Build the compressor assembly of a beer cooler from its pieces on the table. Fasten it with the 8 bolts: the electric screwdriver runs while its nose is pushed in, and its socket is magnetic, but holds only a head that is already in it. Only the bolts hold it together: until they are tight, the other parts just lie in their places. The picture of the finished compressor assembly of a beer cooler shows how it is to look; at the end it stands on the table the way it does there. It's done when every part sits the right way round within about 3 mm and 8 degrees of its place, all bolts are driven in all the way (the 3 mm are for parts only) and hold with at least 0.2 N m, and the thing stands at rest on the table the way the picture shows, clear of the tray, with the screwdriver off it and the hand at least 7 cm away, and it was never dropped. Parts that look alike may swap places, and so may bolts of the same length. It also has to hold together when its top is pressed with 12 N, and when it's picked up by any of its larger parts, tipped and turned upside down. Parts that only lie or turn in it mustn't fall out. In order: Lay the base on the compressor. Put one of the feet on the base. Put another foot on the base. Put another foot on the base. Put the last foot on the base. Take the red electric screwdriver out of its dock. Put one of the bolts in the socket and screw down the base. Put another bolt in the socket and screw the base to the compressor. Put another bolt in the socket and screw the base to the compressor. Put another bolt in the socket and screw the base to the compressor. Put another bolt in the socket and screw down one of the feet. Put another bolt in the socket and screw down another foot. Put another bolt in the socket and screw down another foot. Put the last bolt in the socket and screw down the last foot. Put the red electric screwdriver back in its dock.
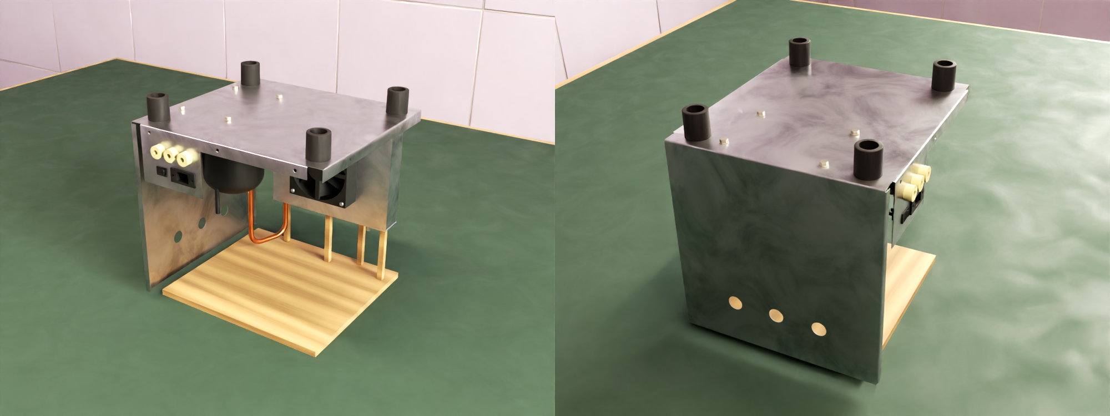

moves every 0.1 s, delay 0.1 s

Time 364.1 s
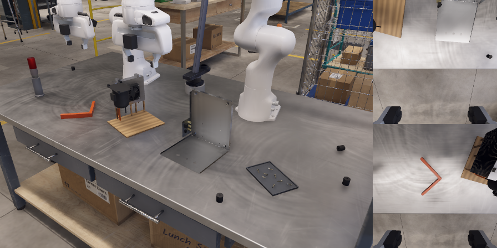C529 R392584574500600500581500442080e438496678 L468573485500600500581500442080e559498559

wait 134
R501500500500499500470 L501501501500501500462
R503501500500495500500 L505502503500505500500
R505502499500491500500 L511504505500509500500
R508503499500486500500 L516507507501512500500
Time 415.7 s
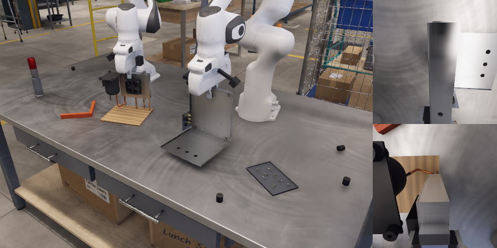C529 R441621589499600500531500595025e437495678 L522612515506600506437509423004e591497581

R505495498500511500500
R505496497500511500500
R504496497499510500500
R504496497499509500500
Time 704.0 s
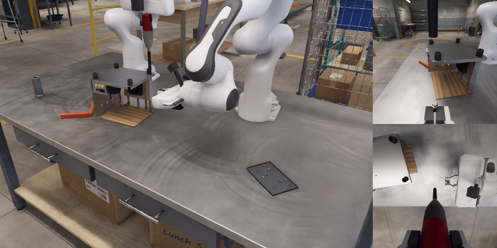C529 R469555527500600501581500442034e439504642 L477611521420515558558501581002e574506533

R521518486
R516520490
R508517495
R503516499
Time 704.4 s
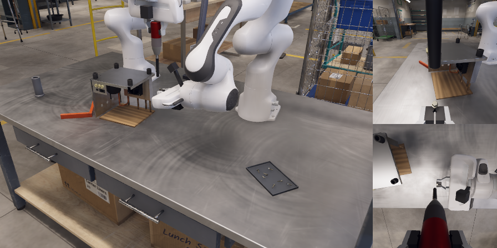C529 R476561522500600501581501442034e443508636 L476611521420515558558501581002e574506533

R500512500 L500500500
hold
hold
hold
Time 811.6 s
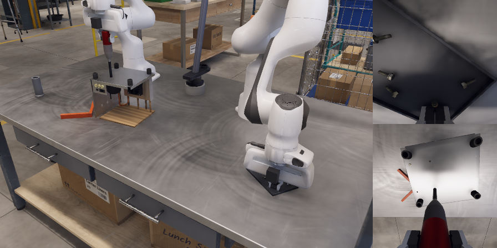C529 R424577566500600500581500442034e421496682 L567659448500600500584500445001e585519516

hold
L500499500
L500494500
L500487500
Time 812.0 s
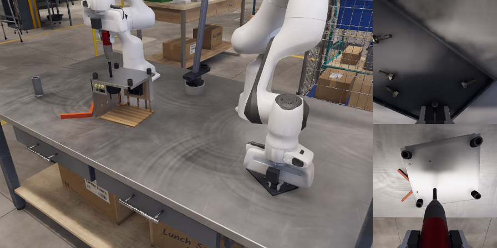C529 R424577566500600501581501442034e421496682 L567659448500600500584500445002e585519516

L500485500
L500488501
L500493501
L500497500
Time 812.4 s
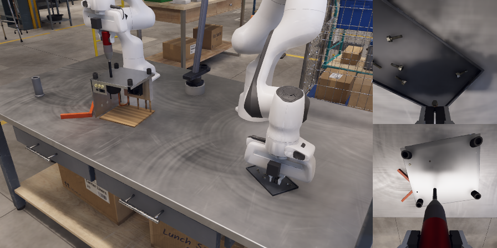C529 R424577566500600501581501442034e421496682 L567653448500600500584500445002e585516519

hold
hold
hold
hold
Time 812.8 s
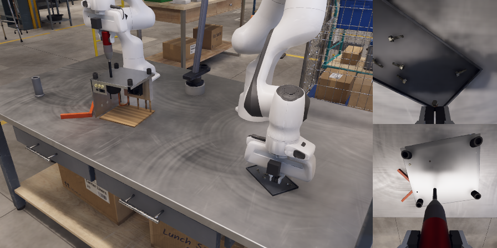C529 R424577566500600501581501442034e421496682 L567653448500600500584500445002e585515520

hold
hold
R500500500
R500498500
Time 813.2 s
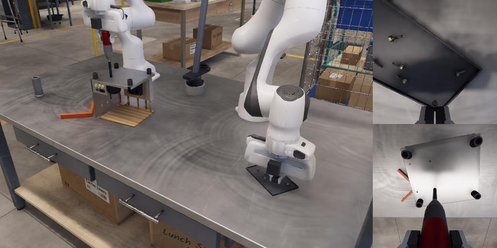C529 R424577566500600501581501442034e421496682 L567653448500600500584500445002e585515520

hold
hold
R500499500
hold
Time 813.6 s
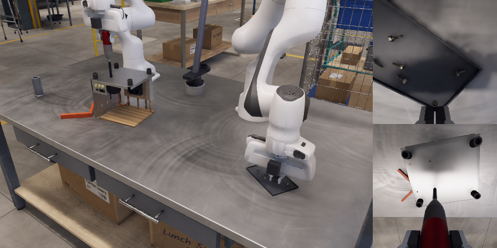C529 R424577566500600501581500442034e421496682 L567653448500600500584500445002e585515520

hold
hold
hold
hold
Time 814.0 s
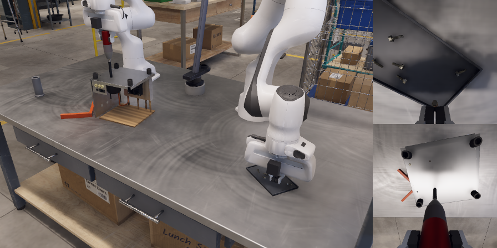C529 R424577566500600500581500442034e421496682 L567653448500600500584500445002e585515520

hold
hold
hold
hold
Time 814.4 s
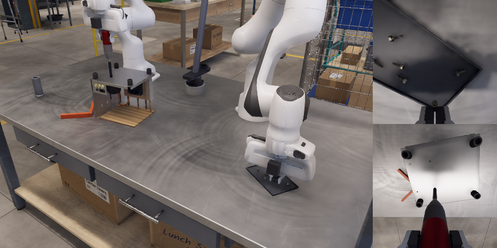C529 R424577566500600501581500442034e421496682 L567653448500600500584500445002e585515520

hold
hold
hold
hold
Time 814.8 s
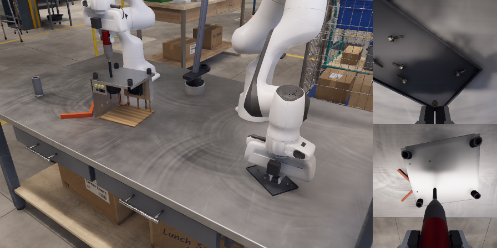C529 R424577566500600501581500442034e421496682 L567653448500600500584500445002e585515520

hold
hold
hold
hold
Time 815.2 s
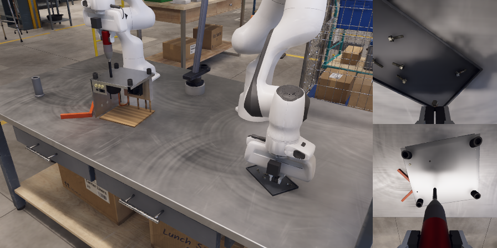C529 R424577566500600501581500442034e421496682 L567653448500600500584500445002e585515520

hold
hold
hold
hold
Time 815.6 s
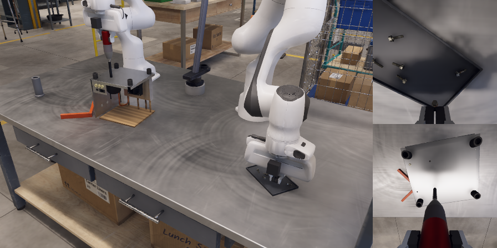C529 R424577566500600501581500442034e421496682 L567653448500600500584500445002e585515520

hold
hold
R500501500 L499493501500499500500
R500503500 L497485504501498501500
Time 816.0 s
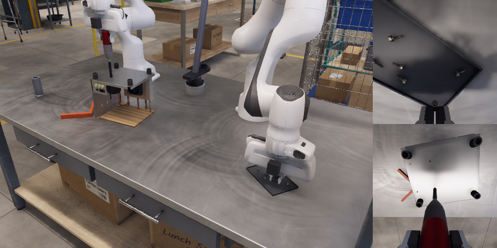C529 R424577566500600501581500442034e421496682 L567653448500600500584500445002e585515520

L488483509504494505500
R500503500 L479488517507489508500
L473489520508487509500
R500503501 L472488520509487509500e503492511
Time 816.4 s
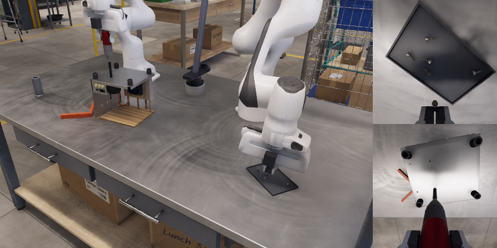C529 R424577566500600501581500442034e421496682 L561647453492599506589510456002e585511525

L472488520510487509500
L473489521510487509500
L473489522511488509500
L473489522511488509500
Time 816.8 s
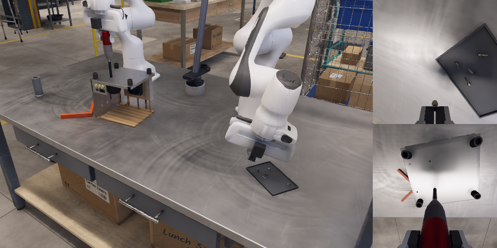C529 R424577566500600500581500442034e421496682 L549642462477596517594527477002e585508530

L472488522512488508500
L472488522513488507500
L473487521513488507500
L473487522513489507500
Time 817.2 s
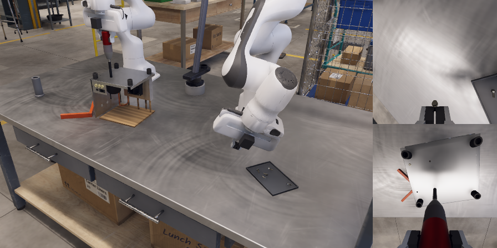C529 R424577566500600500581500442034e421496682 L537637472463589527592539500002e583505534

L473486522513489507500
L472487522514489506500
R500501500 L473487521515489506500
R500499500 L473488521515490506500e499499503
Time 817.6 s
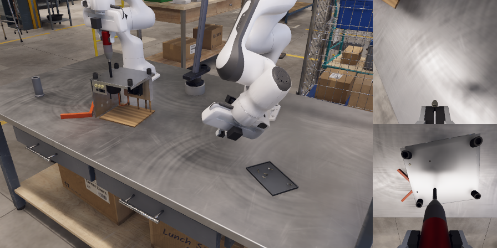C529 R424577566500600500581500442034e421496682 L525631482450579536586544524002e580503538

R500499500 L474487521515491506500
L475487521515491505500
L475487520516491505500
L473487521517492505500
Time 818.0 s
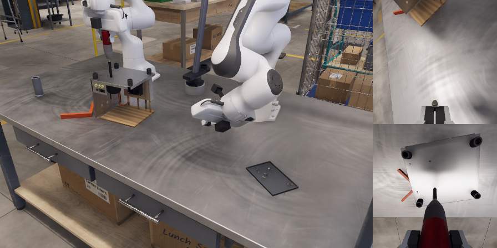C529 R424577566500600500581500442034e421496682 L514625491439566544578542546002e578502540

L473487520517493505500
L473488520517493504500
L474488520517493504500
L474488520517494504500e503502495
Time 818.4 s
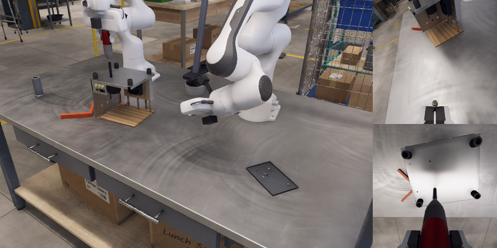C529 R424577566500600501581500442034e421496682 L503620500430550551570532564002e577502540

L475488520517494504500
L475488521517495504500
L474488522517496504500
L474488521518496504500
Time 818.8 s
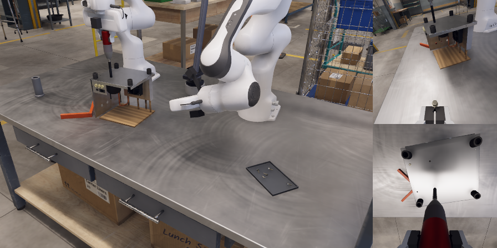C529 R424577566500600501581500442034e421496682 L492615509423533555562517576002e577503538

L475489521517497503500e504507488
L476490520514498502500
L478495517509498502500
L481500514
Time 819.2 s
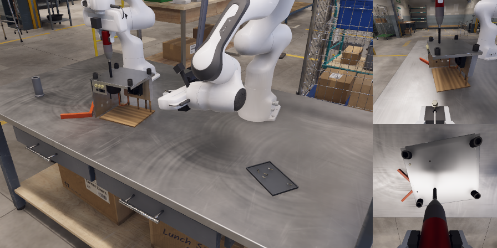C529 R424577566500600500581500442034e421496682 L481610518420517558559501581002e578505533

L489502509
L496501503
hold
hold
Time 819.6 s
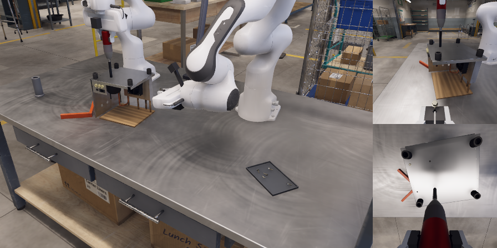C529 R424577566500600501581500442034e421496682 L477611521419515557558500581002e577507531

hold
hold
hold
hold
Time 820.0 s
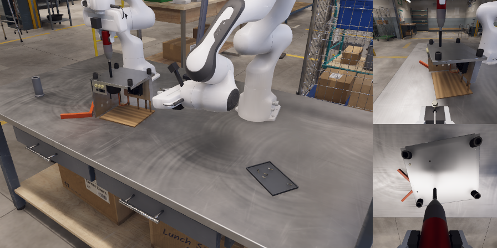C529 R424577566500600501581500442034e421496682 L477611521420515557558500581002e577507531

hold
hold
hold
hold
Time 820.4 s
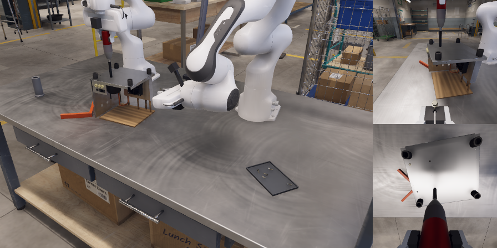C529 R424577566500600501581500442034e421496682 L477611521420515557558500581002e577507531

hold
hold
hold
hold
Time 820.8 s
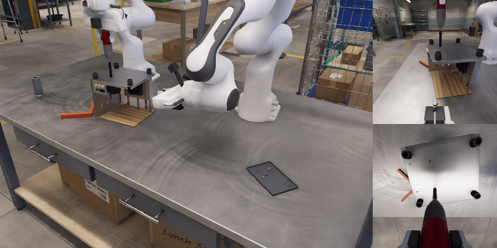C529 R424577566500600501581500442034e421496682 L477611521420515557558500581002e577507531

hold
hold
hold
hold
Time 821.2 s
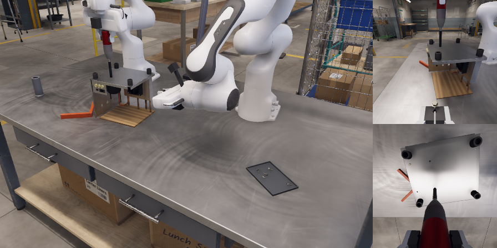C529 R424577566500600501581500442034e421496682 L477611521420515557558500581002e577507531

hold
hold
hold
hold
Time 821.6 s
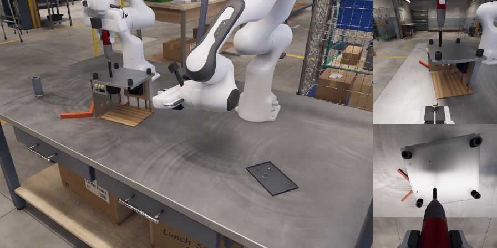C529 R424577566500600501581500442034e421496682 L477611521420515557558500581002e577507531

hold
hold
hold
hold
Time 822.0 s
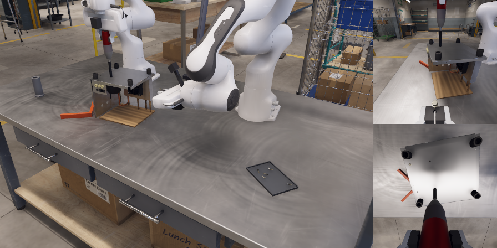C529 R424577566500600501581500442034e421496682 L477611521420515557558500581002e577507531

hold
hold
hold
hold
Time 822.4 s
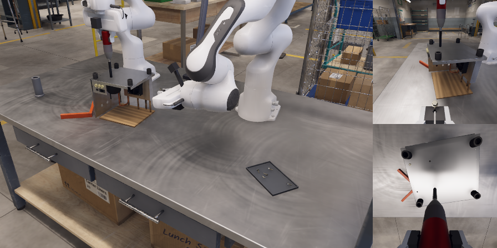C529 R424577566500600501581500442034e421496682 L477611521420515557558500581002e577507531

hold
hold
hold
hold
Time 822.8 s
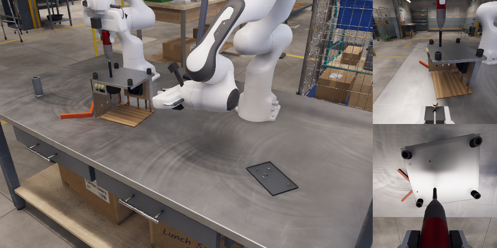C529 R424577566500600501581500442034e421496682 L477611521420515557558500581002e577507531

hold
hold
hold
hold
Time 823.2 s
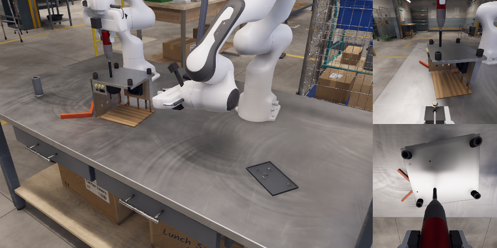C529 R424577566500600501581500442034e421496682 L477611521420515557558500581002e577507531

hold
hold
hold
hold
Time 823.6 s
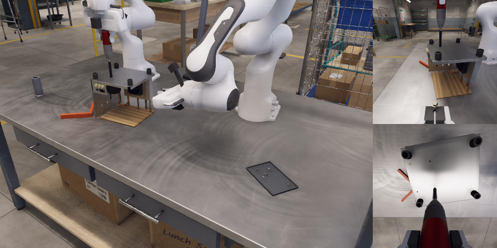C529 R424577566500600501581500442034e421496682 L477611521420515557558500581002e577507531

hold
hold
hold
hold
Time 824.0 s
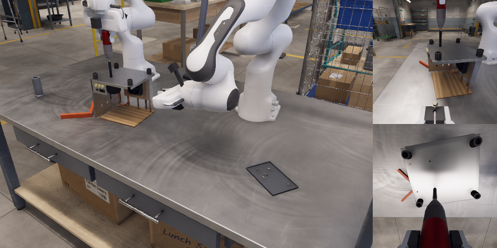C529 R424577566500600501581500442034e421496682 L477611521420515557558500581002e577507531

hold
hold
hold
hold
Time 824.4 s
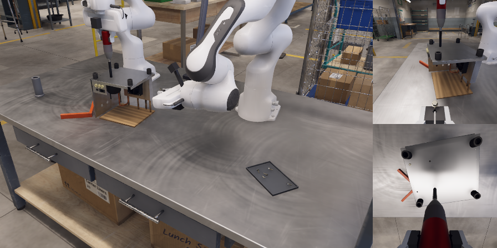C529 R424577566500600501581500442034e421496682 L477611521420515557558500581002e577507531

hold
hold
hold
hold
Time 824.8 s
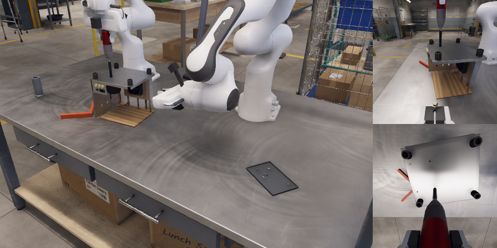C529 R424577566500600501581500442034e421496682 L477611521420515557558500581002e577507531

hold
hold
hold
hold
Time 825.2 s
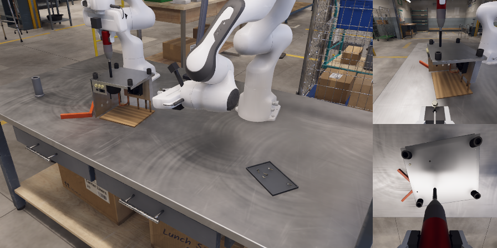C529 R424577566500600501581500442034e421496682 L477611521420515557558500581002e577507531

hold
hold
hold
hold
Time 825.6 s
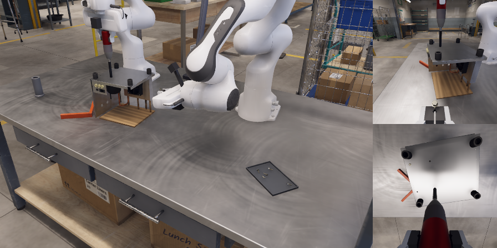C529 R424577566500600501581500442034e421496682 L477611521420515557558500581002e577507531

hold
hold
hold
hold
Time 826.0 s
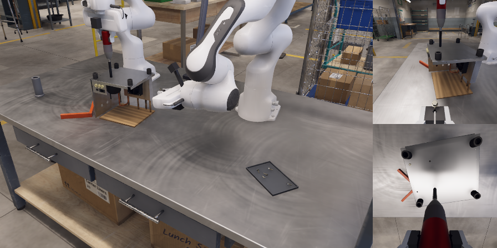C529 R424577566500600501581500442034e421496682 L477611521420515557558500581002e577507531

hold
hold
hold
hold
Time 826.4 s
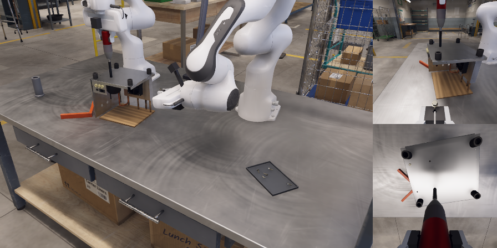C529 R424577566500600501581500442034e421496682 L477611521420515557558500581002e577507531

hold
hold
hold
hold
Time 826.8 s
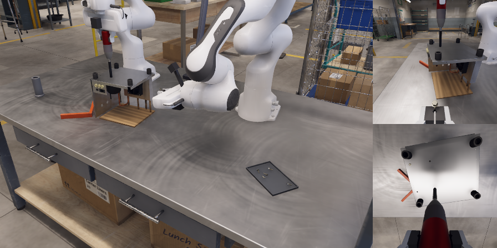C529 R424577566500600501581500442034e421496682 L477611521420515557558500581002e577507531

hold
hold
hold
hold
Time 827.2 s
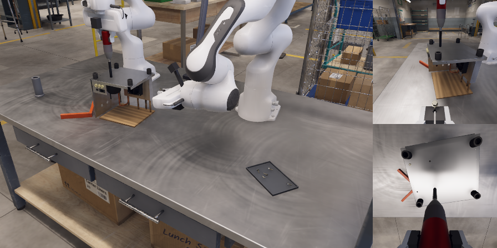C529 R424577566500600501581500442034e421496682 L477611521420515557558500581002e577507531

hold
hold
hold
hold
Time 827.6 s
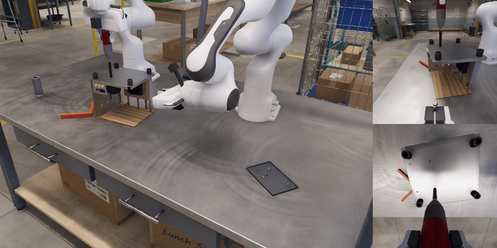C529 R424577566500600501581500442034e421496682 L477611521420515557558500581002e577507531

hold
hold
hold
hold
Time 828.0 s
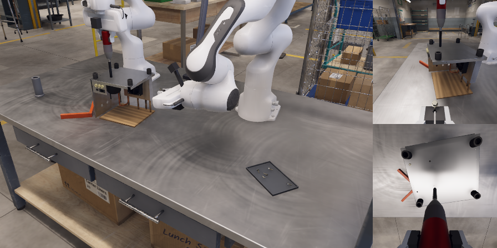C529 R424577566500600501581500442034e421496682 L477611521420515557558500581002e577507531

hold
hold
hold
hold
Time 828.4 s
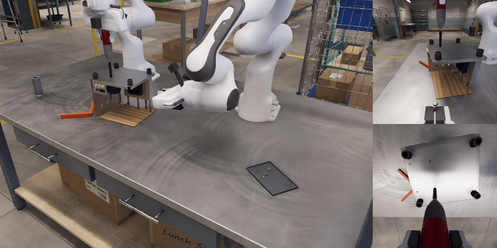C529 R424577566500600501581500442034e421496682 L477611521420515557558500581002e577507531

hold
hold
hold
hold
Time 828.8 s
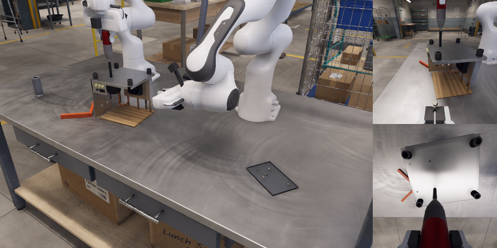C529 R424577566500600501581500442034e421496682 L477611521420515557558500581002e577507531

hold
hold
hold
hold
